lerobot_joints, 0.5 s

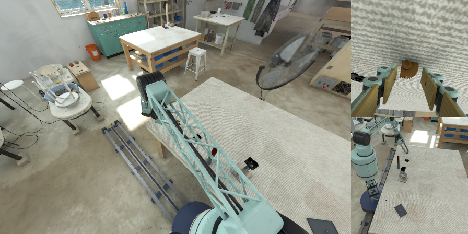R joints -42 82 71 -52 64 -27, 777 360 38, 25 -73 -64, 95 33 0, 50. Torso joints 349. Base. Head 12 50. Camera 55 226 1014, 63 13 -77, 21 -98 0
{"j1.pos": -42.4, "j2.pos": 82.4, "j3.pos": 71.4, "j4.pos": -51.6, "j5.pos": 63.7, "j6.pos": -26.8, "grip.pos": 28, "t1.pos": 349.3, "forward.pos": 0.0, "left.pos": 0.0, "turn_left.pos": 0.0, "pan.pos": 12.0, "tilt.pos": 50.1}

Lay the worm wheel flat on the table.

{"j1.pos": -42.3, "j2.pos": 82.8, "j3.pos": 71.5, "j4.pos": -52.0, "j5.pos": 63.2, "j6.pos": -26.5, "grip.pos": 28, "t1.pos": 349.3, "forward.pos": 0.0, "left.pos": 0.0, "turn_left.pos": 0.0, "pan.pos": 12.0, "tilt.pos": 50.1}
